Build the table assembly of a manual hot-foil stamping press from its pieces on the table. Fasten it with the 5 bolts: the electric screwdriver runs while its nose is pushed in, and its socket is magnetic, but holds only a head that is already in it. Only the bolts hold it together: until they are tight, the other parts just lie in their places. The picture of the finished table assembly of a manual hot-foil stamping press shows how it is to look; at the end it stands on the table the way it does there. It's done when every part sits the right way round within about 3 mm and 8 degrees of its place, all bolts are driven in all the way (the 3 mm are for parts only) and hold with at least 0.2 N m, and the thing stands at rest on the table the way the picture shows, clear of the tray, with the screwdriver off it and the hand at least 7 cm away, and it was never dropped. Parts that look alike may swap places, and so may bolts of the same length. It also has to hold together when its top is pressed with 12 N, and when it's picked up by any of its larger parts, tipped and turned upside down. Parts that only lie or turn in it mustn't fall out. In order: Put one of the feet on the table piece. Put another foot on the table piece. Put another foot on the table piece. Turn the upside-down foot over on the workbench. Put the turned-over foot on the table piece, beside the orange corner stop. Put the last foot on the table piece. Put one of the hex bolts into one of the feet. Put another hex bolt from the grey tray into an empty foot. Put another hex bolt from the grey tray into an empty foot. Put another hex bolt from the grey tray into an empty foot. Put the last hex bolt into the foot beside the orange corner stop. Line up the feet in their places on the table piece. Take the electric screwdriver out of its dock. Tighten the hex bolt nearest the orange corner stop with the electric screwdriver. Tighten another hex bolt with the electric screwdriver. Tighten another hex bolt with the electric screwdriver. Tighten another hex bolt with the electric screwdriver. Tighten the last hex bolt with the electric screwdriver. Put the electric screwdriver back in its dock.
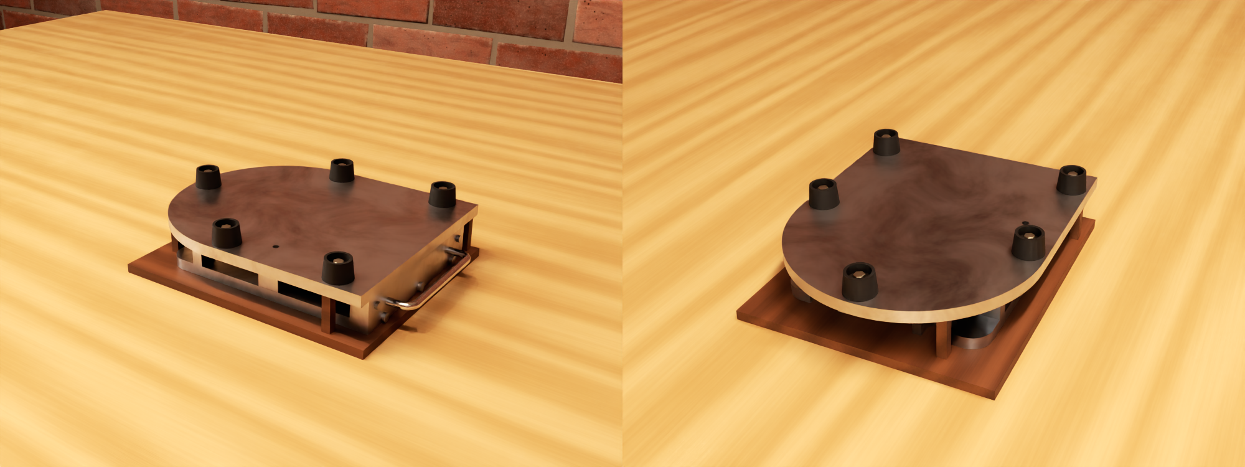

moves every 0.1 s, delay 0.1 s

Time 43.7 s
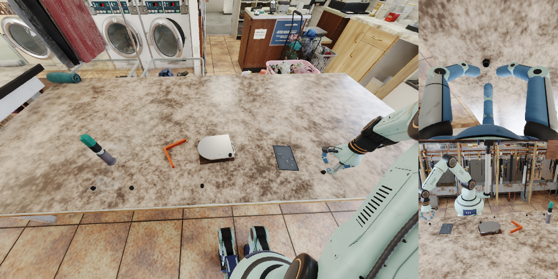C552 R640648327499600500567501575032t500476633i521512632m479512632e588531283

hold
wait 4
R501500500
hold
R500500500
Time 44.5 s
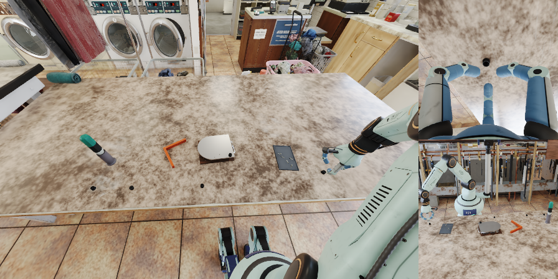C552 R641648327500600500567500575032t500476633i521512632m479512632e589531283

hold
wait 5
R500502500
R499507499
R498513498
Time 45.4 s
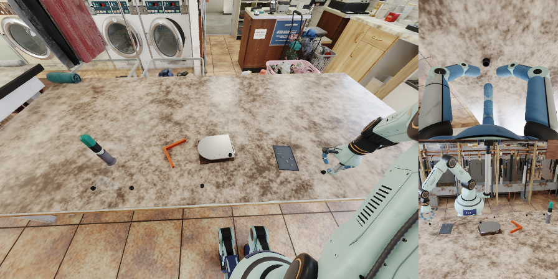C552 R640650327500600500567500575032t500476633i521512632m479512632e589532284

R498518497
R498518497
R499514498
R499509499
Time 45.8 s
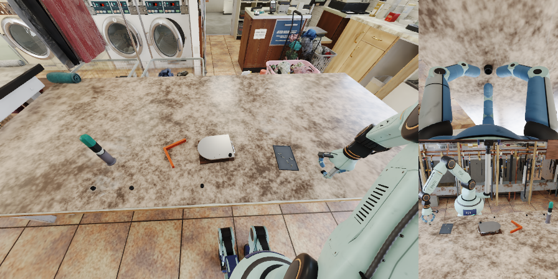C552 R640657326500600500567500575032t500476633i521512632m479512632e591534285

R500505500
R500502500
R500501500
hold
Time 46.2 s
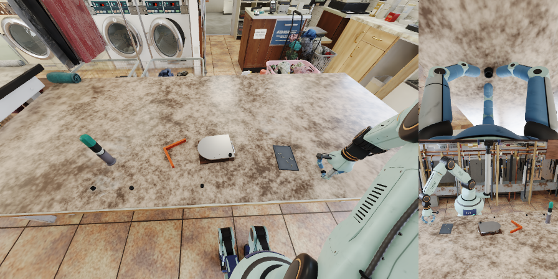C552 R639658326500600500567500575032t500476633i521512632m479512632e591535286

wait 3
R500502500
R500504501
R500504501
R499504500
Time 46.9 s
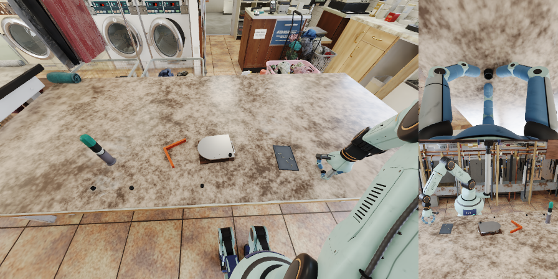C552 R640659326500600500567500575032t500476633i521512632m479512632e592536286

R499504500
hold
R500502500
R500502499
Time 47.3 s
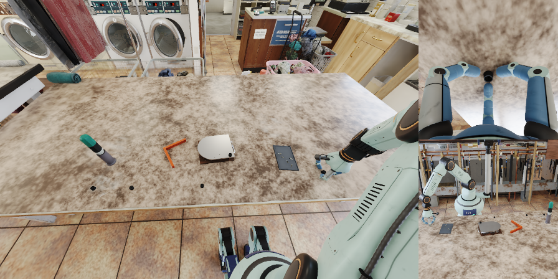C552 R639661326500600500567500575032t500476633i521512632m479512632e592536287

R500502499
R500500500
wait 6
Rt500505500i496498500m504498500
hold
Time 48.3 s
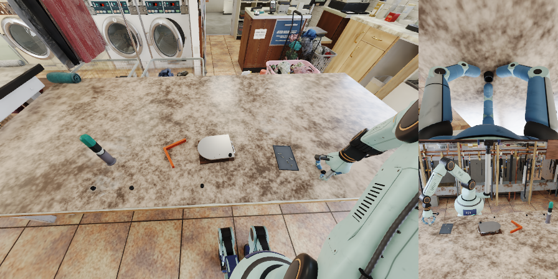C552 R639661326500600500567500575031t500477633i520512632m480512632e592536287

Rt500505500i496498500
Rt500504500i496497500m504498500
Rt500503500i496497500m504498500
Rt500503500i496497500m504498500
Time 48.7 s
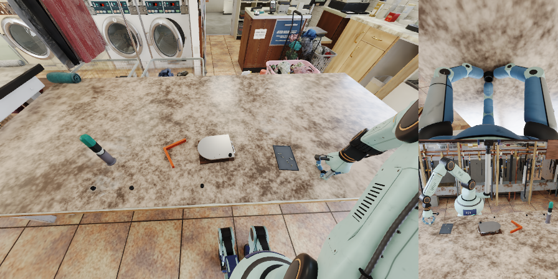C552 R639661326500600500567500575019t500483633i515509632m485509632e592536287

Rt500504500i496498500m504497500
Rt500504500i496498500m504497500
Rt500499500i499500500m500499500
Rt500501498i497498497m503498497
Ri496498497
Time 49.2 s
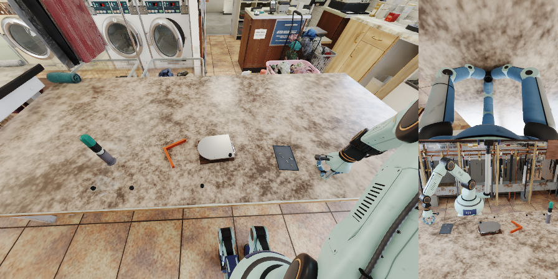C552 R639661326500600500567500575014t500485633i513507633m487507633e592536287

Rt500503498m504498497
Rm504499499
hold
hold
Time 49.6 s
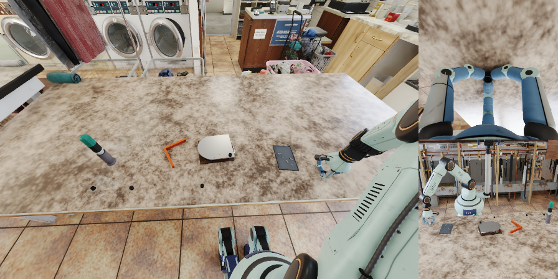C552 R639661326500600500567500575013t500485632i512507632m488507632e592536287

Rm503498498
hold
R500497500
R499493500
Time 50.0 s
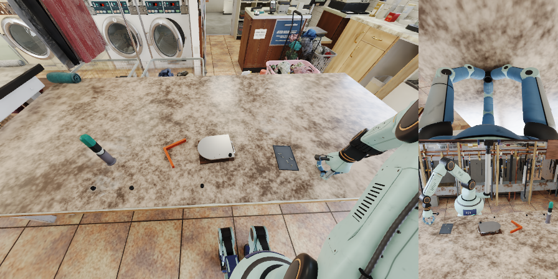C552 R639661326500600500567500575013t500485632i512507632m488507632e592536287

R496485501
R491476503i497498498
R485471505
R480468508499498500500
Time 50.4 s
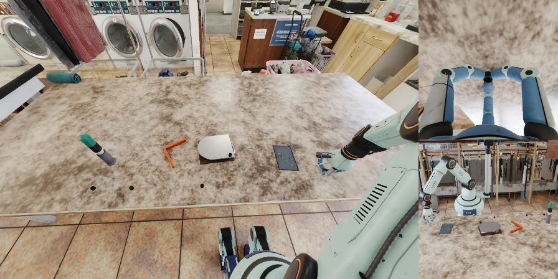C552 R636653327500600500567500575013t500485632i512507632m488507632e587531284

R474474512499495500500
R466484516500491501500
R460494517500489501500
R458499517500488500500
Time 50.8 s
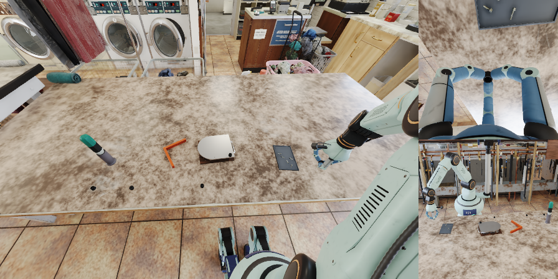C552 R624644332500600500559501581013t500485632i512507632m488507632e578526282

R457501518500487500500
R458501520500487501500
R458500520500487501500
R456500520500487501500
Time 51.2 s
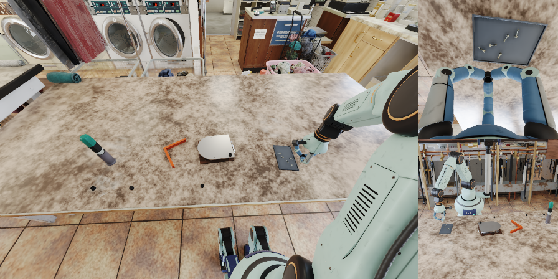C552 R605644340500600499543501590013t500485632i512507632m488507632e570525284

R456500520500487500500t500502499
R457500520500487500500
R457501519500487501500
R457502518500487501500
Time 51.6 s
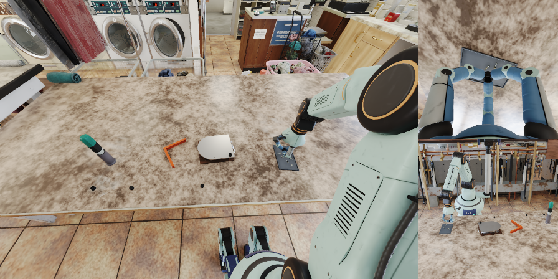C552 R586644349501600499524501597013t500485632i512506632m488507632e563526287

R457501518501487501500
R456500519501487501500
R455500519500486501500
R456501520500486500500
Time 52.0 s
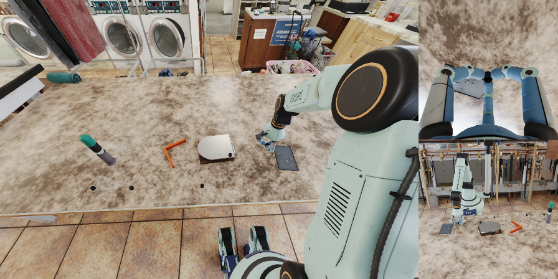C552 R567644357500600499504501600013t500485632i512506632m488507632e556528290

R456501520500487500500
R457500519500487501500m504498497
R457499519501487501500
R456499519501487501500
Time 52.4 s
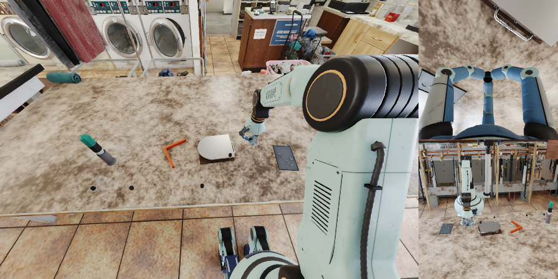C552 R548644366500600499484501599013t500485632i512506632m488507632e549532295

R458499518500488501500i497498499m503498498
R461499516500489500500
R468500513500490500500
R474500511500492501500
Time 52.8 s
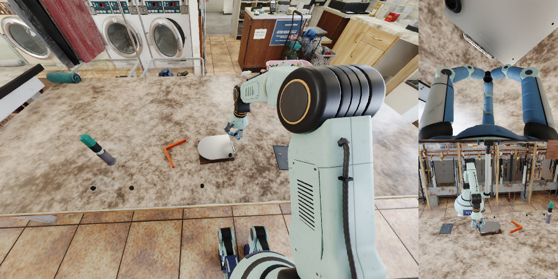C552 R531644373501600499466501594013t500485632i513506633m488507632e542538300

R481500508501495501500
R487500506501496500500i496498498
R492499503
R495499502500499501500
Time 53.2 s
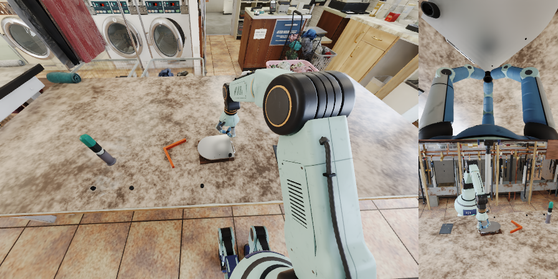C552 R523644376500600499459501591013t500485632i512506633m488507632e540540302

hold
hold
hold
hold
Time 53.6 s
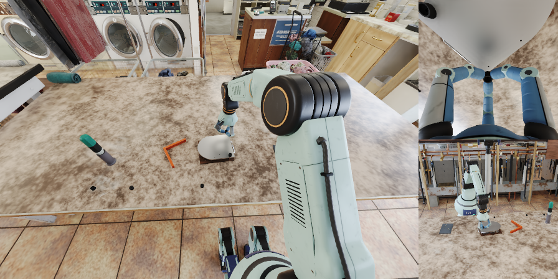C552 R522644377500600499459500591013t500485632i512506633m488507632e540540302

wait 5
Ri496498497
hold
hold
Rm503498498
R500501500i497498498
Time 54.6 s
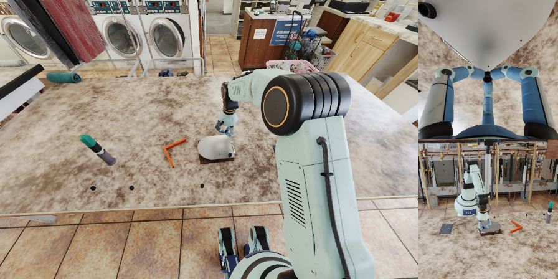C552 R522644377500600499459500591013t500485632i512506632m488507632e540540302

R500505500
R499509500
R499511500
R500510501
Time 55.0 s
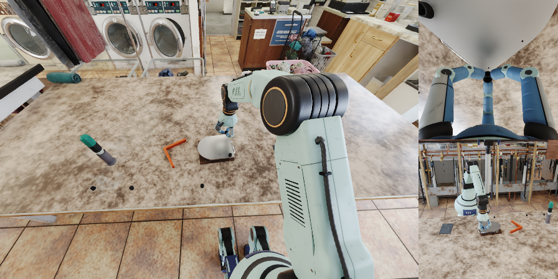C552 R522646377500600499459501591013t500485632i512506632m488507632e539542303

R500508501
R499505501
hold
hold
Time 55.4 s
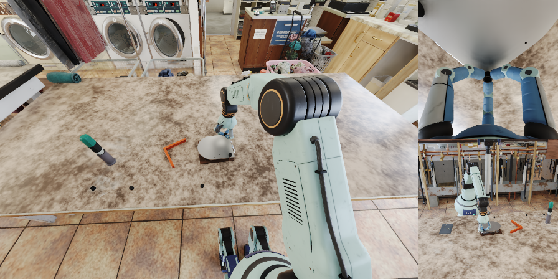C552 R522649377500600499459500591013t500485632i512506632m488507632e539543304

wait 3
R500501500
R500503499
R500504499
R500504500
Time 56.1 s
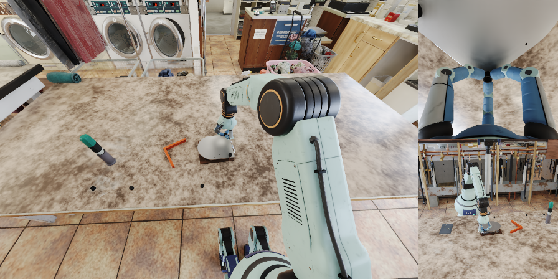C552 R522650377500600499459500591013t500485632i512506632m488507632e539543304

hold
R500502500
R500502500
R500502500
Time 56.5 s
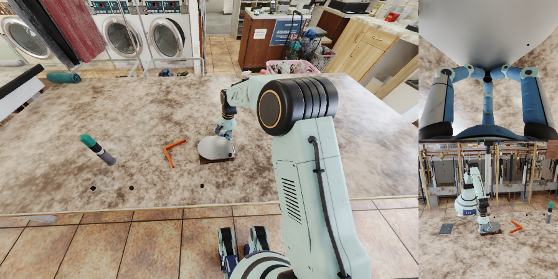C552 R522651377500600499459500591013t500485632i512506632m488507632e539544304

R500500500
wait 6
Rt500501500i498499499m502499499
Rt500501500i499500500m501500500
Rt500498500i502501500m498501500
Rt500496500i503502500m497502500
Rt500492500i508504500m493504500
Ri507505500
Rt500495500
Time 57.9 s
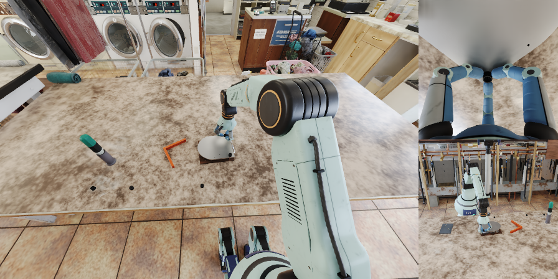C552 R522651377500600499459500591024t500479632i517509632m483510632e539544304

Rt500497500i502502500
Rt500499500
Rt500501500
hold
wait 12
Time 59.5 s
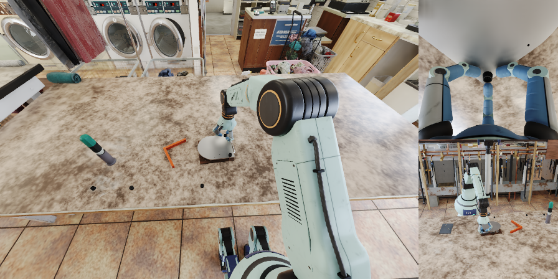C552 R522651377500600499459500591030t500477632i520511632m480511632e539544304

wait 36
R501499500
R501495501
R499491500
R497488495
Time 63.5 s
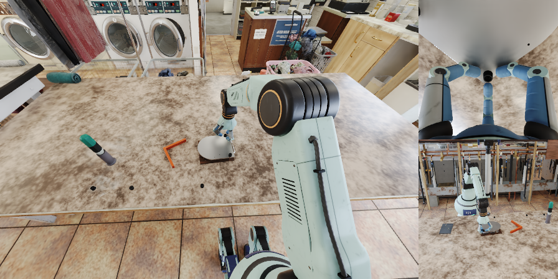C552 R522650377500600499459500591030t500477632i520511632m480511632e539543304

R494488487500499499500t500499500m499501500
R490489476500496499500
R485492466500493500500
R481495459500489500500
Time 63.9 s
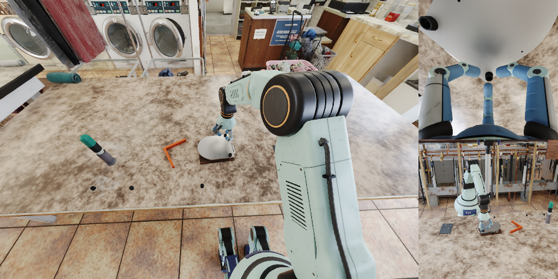C552 R519645369500600500455500589031t500476632i520511632m479512632e538535297

R479498455499486500500
R479500453499484500500
R480500454499484500500
R481500454499484500500
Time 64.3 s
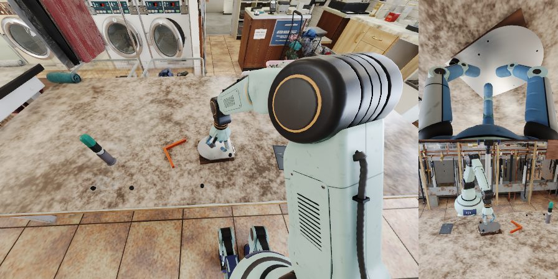C552 R510644350500600500437500578032t500476632i520511632m479512632e536526286

R480500454499484500500
R479501454499484500500
R478501456499485500500
R480501458499486500500
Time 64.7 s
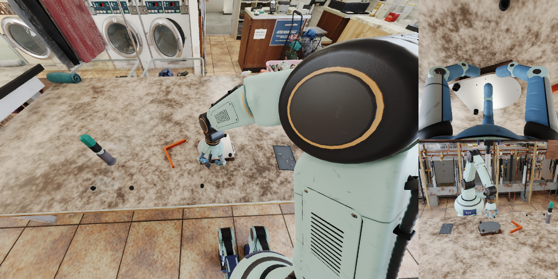C552 R501645330501600500421501561032t500476632i520511632m479512632e534521277

R482502461499488501500
R486505468499491501500
R490507476500495500500
R493507484
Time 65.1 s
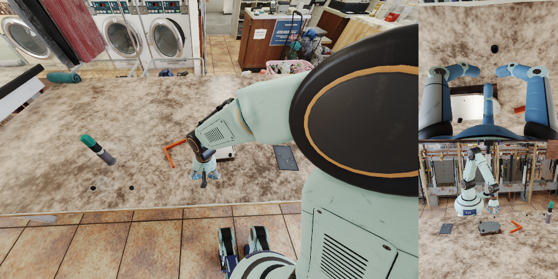C552 R494646315501600500412501547032t500476632i520511632m479512632e533518272

R495506490
R497504494499500501500
R498503497
hold
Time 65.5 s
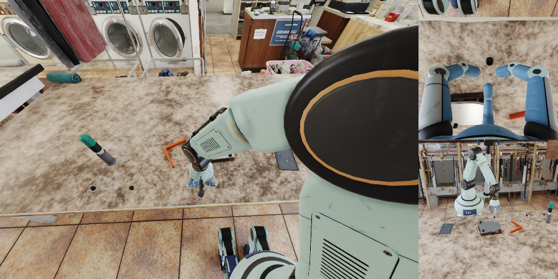C552 R492648311500600500412500547032t500476632i520511632m479512632e532519272

hold
hold
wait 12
R500503499
R500507499
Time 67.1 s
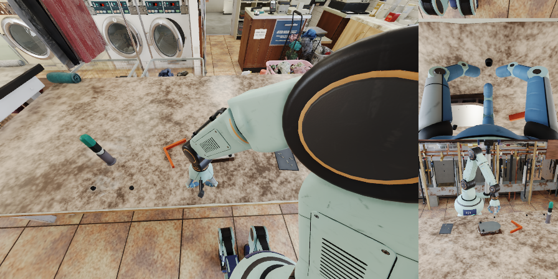C552 R492648311500600499412500547032t500476632i520511632m479512632e532519273

R499513499
R499518498
R499518498
R499513499
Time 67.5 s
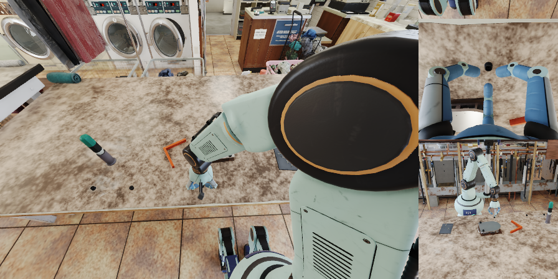C552 R492655310500600499412501547032t500476632i520511632m479512632e528522276

R500508500
R500504500
hold
hold
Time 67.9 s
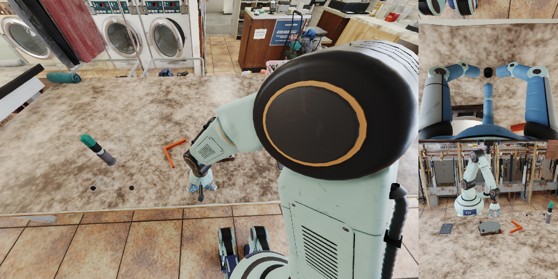C552 R492658310500600499412500547032t500476632i520511632m479512632e527523277

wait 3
R500501500
R500502500
R501504499
R501505499
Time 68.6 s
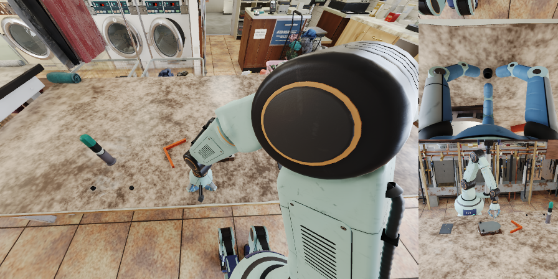C552 R492659310500600499412500547032t500476632i520511632m479512632e527523278

R500504500
R500503500
R500502500
R500502500
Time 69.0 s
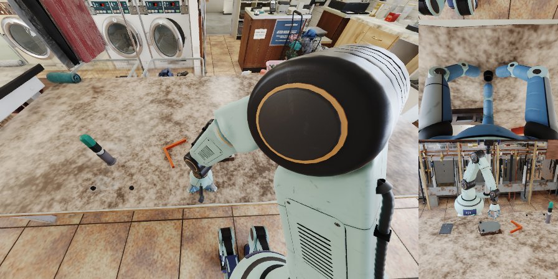C552 R492660309500600499412500547032t500476632i520511632m479512632e526524279

R500502501
hold
R500502500
hold
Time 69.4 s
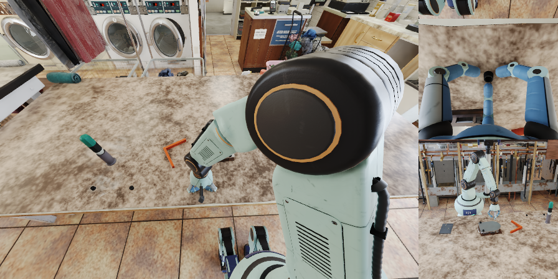C552 R492661310500600499412500547032t500476632i520511632m479512632e526524279

R500500500
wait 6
Rt500505500i496498500m504498500
hold
Rt500505500i496498500
Rt500503500i496498500m504498500
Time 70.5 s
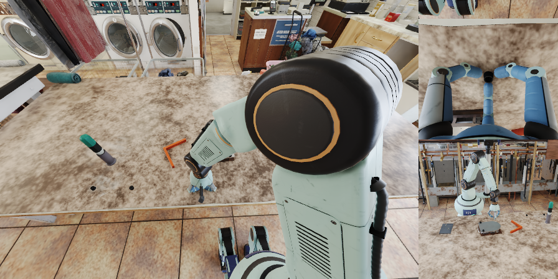C552 R492661310500600499412500547023t500481632i517510632m483510632e526524279

Rt500503500i496498500m504498500
Rt500503500i496498500m504498500
Rt500504500i496498500m504497500
Rt500504500i496498500m504497500
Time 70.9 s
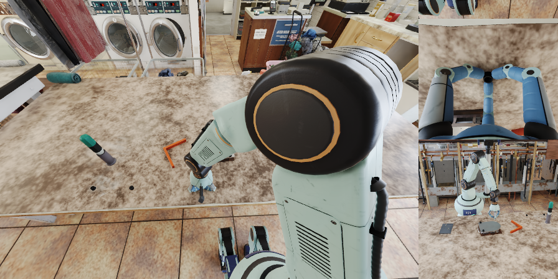C552 R492661310500600499412500547014t500485633i512507633m487508633e526524279

Rt500499500i500499500m500499500
Rt500501499i497498498m502499498
Rt500502498i497498497m503498497
Rt500503498i496498497
Rm504498498
hold
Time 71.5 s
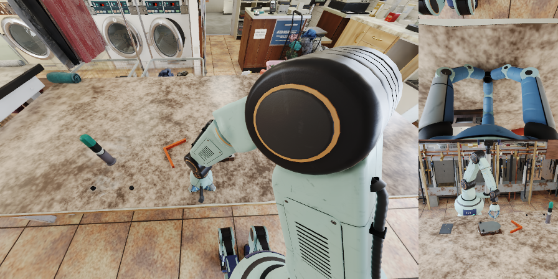C552 R492661310500600499412500547013t500485632i512507632m487507632e526524279

Ri497498499
hold
hold
hold
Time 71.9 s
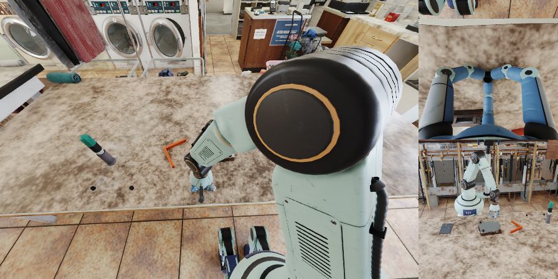C552 R492661310500600499412500547013t500485632i512507632m488507632e526524279

hold
R500497500
R500493500i496498498
R501486503
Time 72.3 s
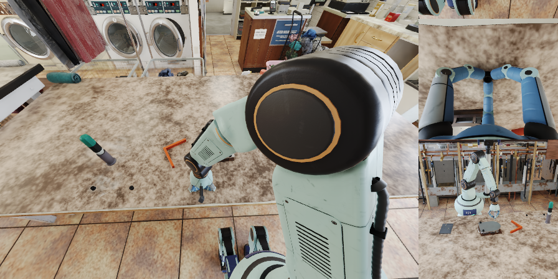C552 R492660310500600499412500547013t500485632i512507633m488507632e527524278

R503477508
R504473511
R505473512500502499500
R505477512500505499500
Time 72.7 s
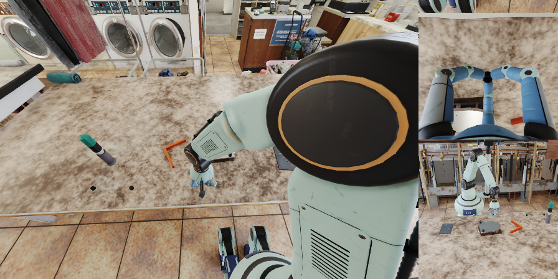C552 R493650313500600499412500547013t500485632i512507633m488507632e532519274

R505483510500507500500
R504490510500511500500
R504496510500514500500
R505499510500516500500
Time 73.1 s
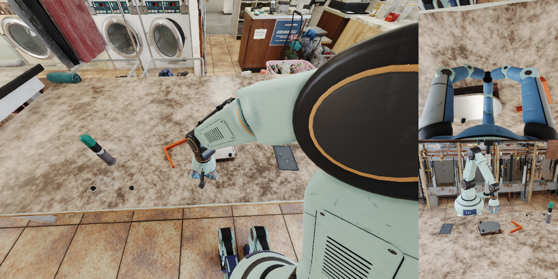C552 R495644318500600499419501559013t500485632i512507633m488507632e534518273

R505500510500518500500m503498498
R505500510500518500500
R505500510500518500500
R505500510500518500500
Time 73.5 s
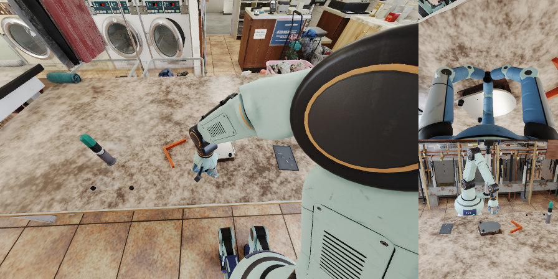C552 R497644322500600499437501577013t500485632i512507632m487507632e534519274

R504500510500518500500
R504500510500518500500t500502499
R505500510500518500500
R505500511501518500500i497498497
